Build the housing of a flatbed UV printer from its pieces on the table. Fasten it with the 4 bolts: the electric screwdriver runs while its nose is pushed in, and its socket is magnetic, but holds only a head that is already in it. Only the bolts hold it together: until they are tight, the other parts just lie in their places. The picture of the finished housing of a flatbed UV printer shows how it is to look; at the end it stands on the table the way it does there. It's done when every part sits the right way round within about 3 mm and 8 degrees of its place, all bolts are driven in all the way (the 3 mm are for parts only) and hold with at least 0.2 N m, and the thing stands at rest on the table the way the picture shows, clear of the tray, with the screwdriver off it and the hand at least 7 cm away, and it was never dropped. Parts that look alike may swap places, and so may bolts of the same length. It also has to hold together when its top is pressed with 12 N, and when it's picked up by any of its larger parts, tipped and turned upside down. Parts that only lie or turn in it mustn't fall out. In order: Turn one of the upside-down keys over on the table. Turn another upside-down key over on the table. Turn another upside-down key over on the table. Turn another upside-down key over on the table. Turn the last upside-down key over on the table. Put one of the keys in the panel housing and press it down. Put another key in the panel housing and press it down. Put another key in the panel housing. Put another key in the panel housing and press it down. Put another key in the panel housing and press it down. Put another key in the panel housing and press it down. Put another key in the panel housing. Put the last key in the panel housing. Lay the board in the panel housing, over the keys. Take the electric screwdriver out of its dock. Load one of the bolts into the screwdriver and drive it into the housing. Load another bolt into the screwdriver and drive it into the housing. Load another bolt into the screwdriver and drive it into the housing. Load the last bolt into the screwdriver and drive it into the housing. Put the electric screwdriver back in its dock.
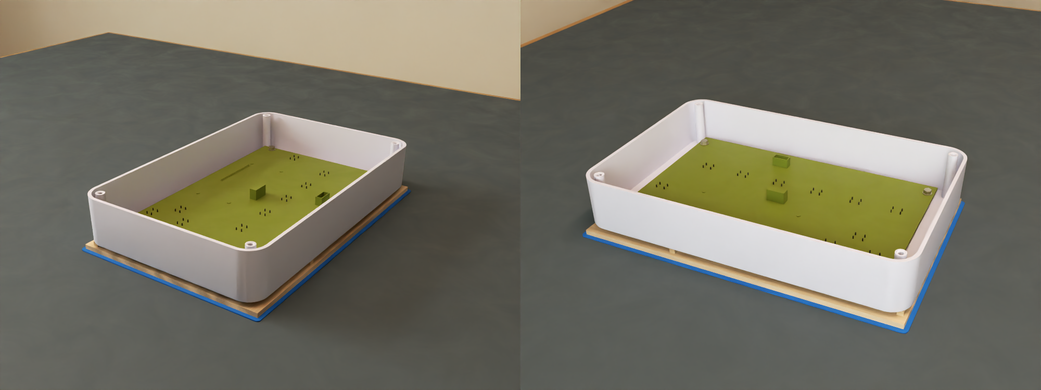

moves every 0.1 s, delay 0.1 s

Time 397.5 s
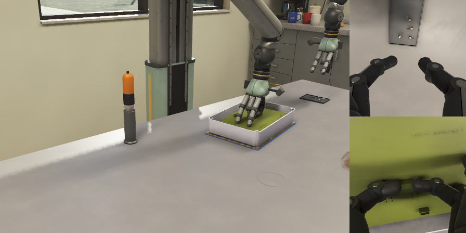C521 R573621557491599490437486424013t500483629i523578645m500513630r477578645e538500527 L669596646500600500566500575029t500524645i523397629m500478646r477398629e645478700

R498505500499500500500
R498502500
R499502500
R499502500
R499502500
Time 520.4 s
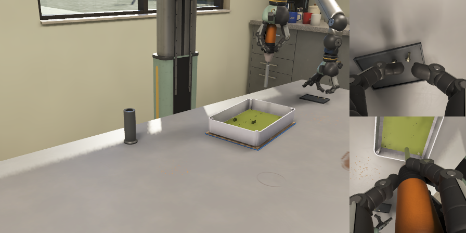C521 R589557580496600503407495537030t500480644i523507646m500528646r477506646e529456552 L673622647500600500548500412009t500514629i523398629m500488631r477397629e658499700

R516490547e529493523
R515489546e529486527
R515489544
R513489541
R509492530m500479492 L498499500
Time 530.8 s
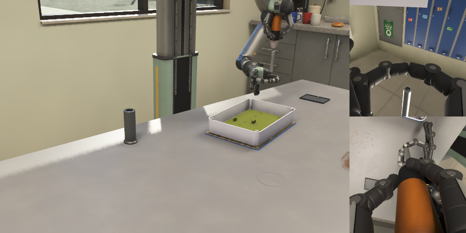C521 R600554610495600503407494536029t500480644i523507646m500528645r477506646e548455568 L598600609515500401599500515000t500509629i523422645m500495631r477422645e619544716

R498510499
hold
hold
R499498501
hold
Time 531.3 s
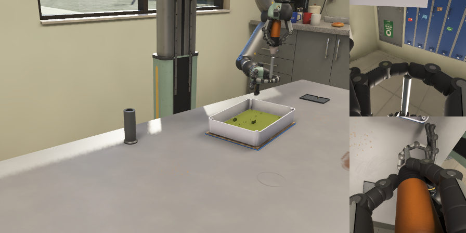C521 R600558609496600504407495537029t500480644i523507646m500528645r477506646e548457568 L598600609515500401599500515000t500509629i523422645m500495631r477422645e619544716

hold
R498498500
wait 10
R498499500
R499500499
R499501499
R498501500
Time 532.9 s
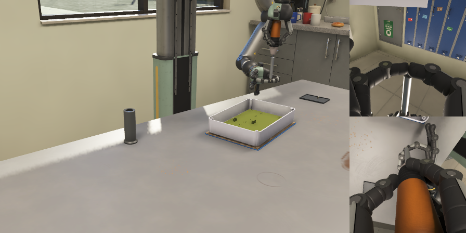C521 R600558609496600504407495537029t500480644i523507646m500528645r477506646e548457567 L599600609515500401599500515000t500509629i523422645m500495631r477422645e619544716

R498500501
hold
Rr500493497
hold
hold
hold
hold
Lt500487489
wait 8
R498500500 L500498500
L500498501
L500498502
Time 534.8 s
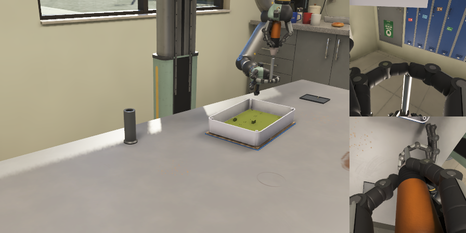C521 R600559609496600504407495536029t500481644i523507646m500528645r477506646e548457568 L599600609515500401599500515000t500509629i523422645m500495631r477422645e619544716

L498498502
R498500500499500500500 L497498501
L496498499m500516490
L497499498500501500500
L500499498500505500500
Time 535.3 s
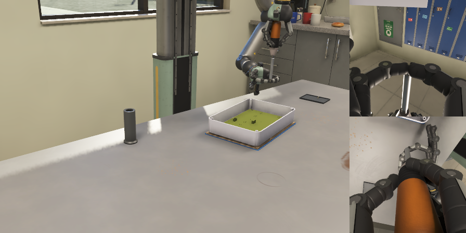C521 R600559609495600503407495537029t500481644i523507646m500528645r477506646e548457568 L598600609515500401599500515000t500509629i523422645m500495631r477422645e619544716

R499499501 L502498499500510500500
L502498501500515500500e524484496
L501499503500518500500
L500499503501519500500
L499499502501519500500
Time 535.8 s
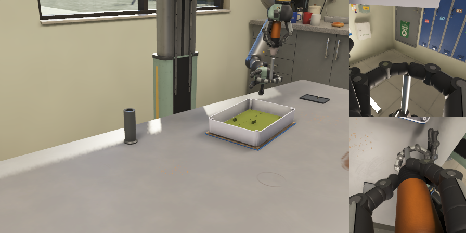C521 R600559609495600503407495537029t500481644i523507646m500528645r477506646e549457568 L599600609494500400600500494000t500509629i523422645m500494631r477422645e628538715

L498499500500519500500
L498499499500519500500
L500499499500519500500
R499499500 L501499500500519499500
L501499500500519499500
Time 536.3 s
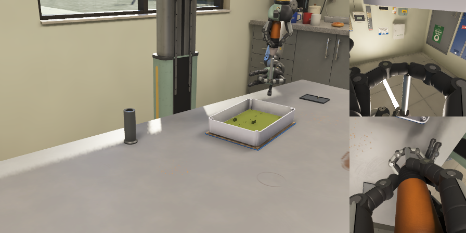C521 R600559609495600503407494537029t500481644i523507646m500528645r477506646e549457568 L598600610457500410590501457000t500509629i523422645m500494631r477422645e639530709

L500499500500519500500
L499499499500519500500
L500499499501519500500
L500499500501519499500
L499499500500518499500
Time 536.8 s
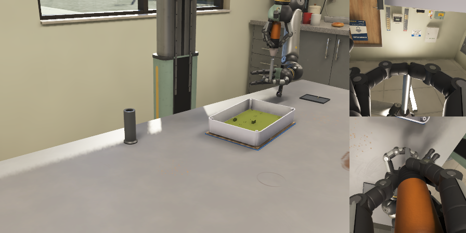C521 R600560609495600503407495537029t500481644i523507646m500528645r477506646e549457568 L598600610428500431569501428000t500509629i523422645m500495631r477422645e642527698

L499500499500514500500
L499500500500509500500
L498499500500501500500
L498499501500494500500
Rr500492497 L498500502500491500500
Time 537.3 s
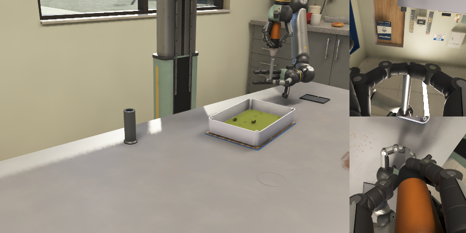C521 R600560609495600503407495537029t500481644i523507646m500528645r477506646e549457568 L598600610418500442558501418000t500509629i523422645m500494631r477422645e642527694

L498499501500492499500
L498499500500495499500
hold
hold
hold
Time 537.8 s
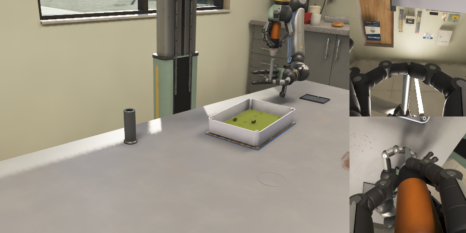C521 R600560609495600503407495537029t500481644i523507646m500528645r477506647e549457568 L598600610424500435565500424000t500509629i523422645m500495631r477422645e643527697

hold
hold
hold
Rr500492496
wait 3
Ri500490496
hold
Lt500487488
hold
Ri500489495 L498500501t500490492m500512493
Lt500497498m500504498
Lt500501500m500500501
Lm500499500
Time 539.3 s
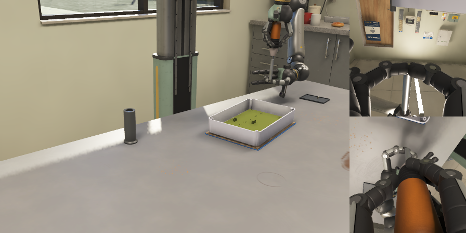C521 R600560609495600503407495536029t500481644i523507646m500528645r477506646e549457568 L598600610424500435565500424000t500509629i523422645m500495631r477422645e643527697

Lt500501500m500498500
Lt500501500
Lt500504500m500496500
Lt500507500i500491495m500494500r500491495
Li500484491r500486492
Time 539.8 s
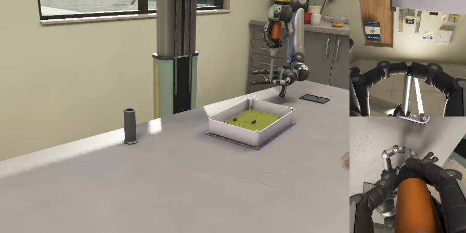C521 R600560609495600503407495537029t500481644i523506646m500528645r477506646e549457568 L598600610424500435565500424005t500513629i523421644m500491631r477421644e642527697

Lt500502500i500483490r500486492
Lt500499500r500488492
L499499500i500491493r500490493
R498496500 Li500493494r500492494
R498487501 Li500494495r500494496
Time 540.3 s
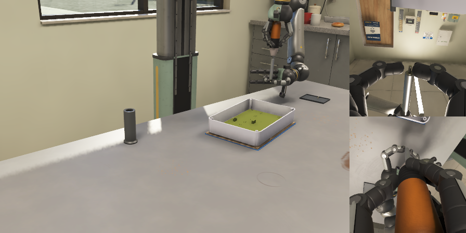C521 R600559609496600503407495537029t500481644i523506646m500528645r477506646e548457568 L598600610424500435565500424009t500515629i523401632m500487631r477402633e642527697

R499479498e497486500 Lr500496497
R501483486
R504494472 L500499501
R505506461 L507499507r500498498
R506514456 L514499512501499501500
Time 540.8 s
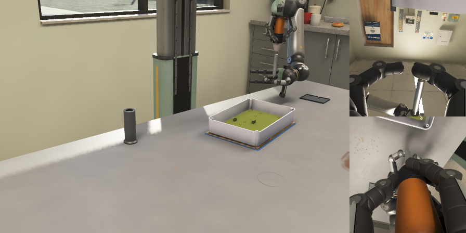C521 R602554601496600503407495536029t500481644i523506646m500528645r477506646e546453566 L599600610424500435565500424009t500514629i523398629m500487631r477399631e642527697

R507518454 L516500514507499502500
R507519456 L515501513513500504500
R505519459 L514501511519499506500
R503520464 L513502510524498508500
R502520475 L514501509525497508500e515479502
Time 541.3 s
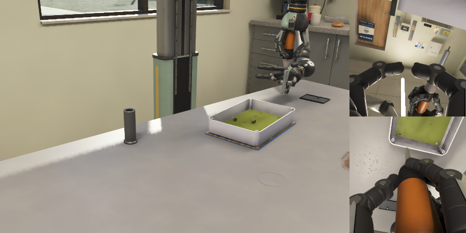C521 R606566577495600503407494536029t500481644i523506646m500528645r477506646e543459562 L608601617425510435566523428009t500514629i523398629m500487631r477399631e646521702

R501520487t500524489 L514502508525496508500
R500520496e506513505 L514502508525495508500
R499520500 L514502509526495507500
R498518501 L513502509525494507500
R498514500 L513501508524492507500
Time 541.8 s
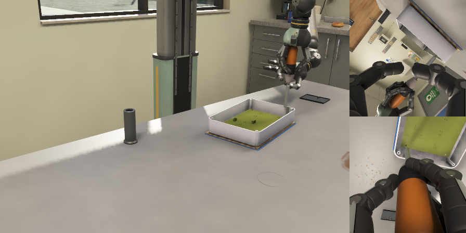C521 R607578572495600503407495536029t500481644i523506646m500528645r477506646e545467563 L616603621428530438564562455009t500514629i523398629m500487631r477399631e654510705

R498507500 L512502508525491507500
L514502508525491507500
R498498501 L513502508524490506500
L513501508523489506500
L513501508523488506500
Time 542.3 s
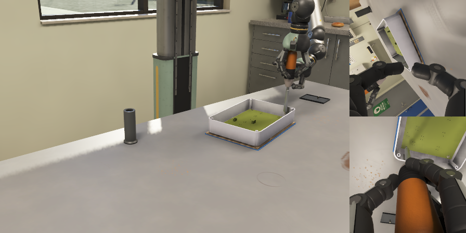C521 R607581572496600503407495536029t500481644i523506646m500528645r477506646e546470563 L624605626434549443559581501009t500514629i523398629m500487631r477399631e657502709

L514502508523487505500
L514502508523486505500e503489500
L514502508522485504500
L513502508521484504500
L513502508521483504500
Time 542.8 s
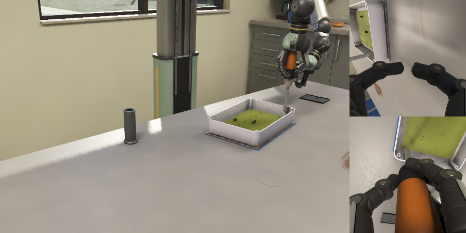C521 R607581571496600503407495537029t500481644i523506646m500528645r477506646e546470563 L634607631444567452542574553009t500514629i523398629m500487631r477399631e658495712

Rr500493497 L513502508520483503500
L513502507519482502500
L513502508520481502500
L513502508519481502500
L513502508518480501500
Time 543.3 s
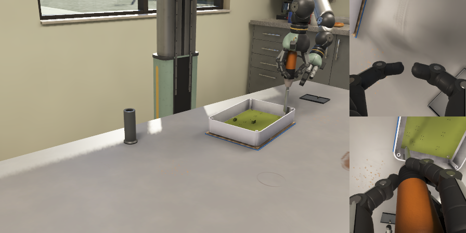C521 R607581572496600503407495537029t500481644i523506646m500528645r477506646e546470563 L642610635456581462513548587009t500514629i523398629m500487631r477399631e659493713

L513503508517480501500e502496494
L513503508516479500500
L513502508516478499500
L512503509516478499500
L512502507515478498500
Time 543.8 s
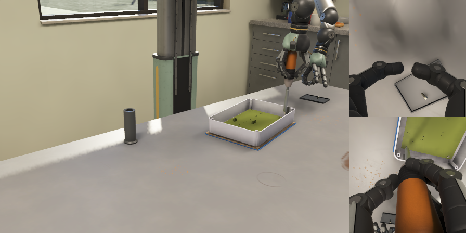C521 R607581572496600503407495537029t500481644i523506646m500528645r477506646e546470563 L651612640469591473474519595009t500514629i523398629m500487631r477399631e659492712

L512502507514477498500
L513502507513476497500
L513503508512476496500
L513503508512476496500
L513503508511476495500e501501488
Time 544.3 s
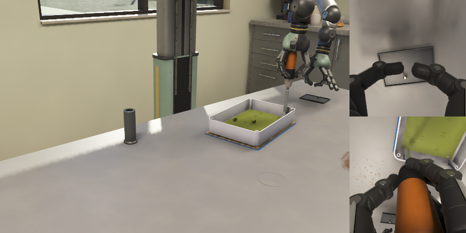C521 R607581572496600503407495537029t500481644i523506646m500528645r477506646e546470563 L658614644482597484439502579009t500514629i523398629m500487631r477399631e659492710

L513503507510476494500
L513502507509476494500
L511503508509477494500
L509506506507482494500
L506511504504487495500
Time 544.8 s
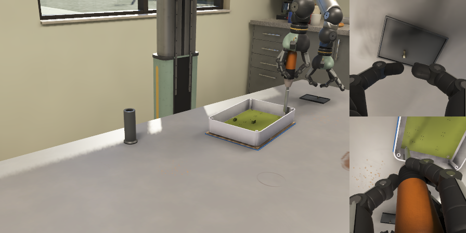C521 R607581572496600503407495537029t500481644i523506646m500528645r477506646e546470563 L666616648497600497411498545009t500514629i523398629m500487631r477399631e659494706

L502515503502493497500
L500515501
L499508500500500500500
hold
hold
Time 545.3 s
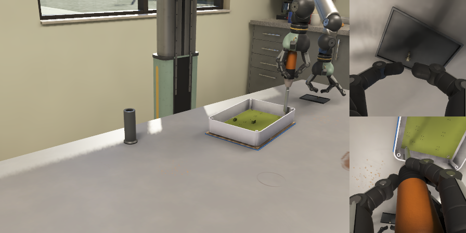C521 R607581572496600503407495537029t500481644i523506646m500528645r477506646e546470563 L667623649500600500407500536009t500514629i523398629m500487631r477399631e658498702

hold
hold
hold
hold
hold
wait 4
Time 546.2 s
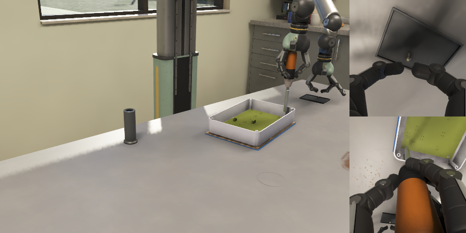C521 R607581572496600503407495537029t500481644i523506646m500528645r477506646e546470563 L667623649500600500407500537009t500514629i523398629m500487631r477399631e658498702

hold
R499500500
R498504500
R498505500
R499504500
R499503500
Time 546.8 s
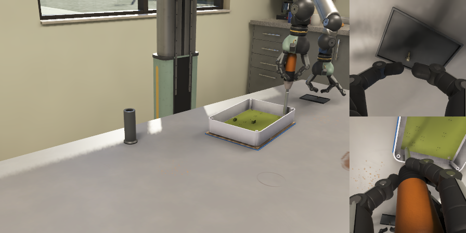C521 R607584571496600503407495537029t500481644i523506646m500528645r477506646e546472564 L667623649500600500407500537009t500514629i523398629m500487631r477399631e658498702

R498502500
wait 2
R498498501
hold
R497498501
R497498500
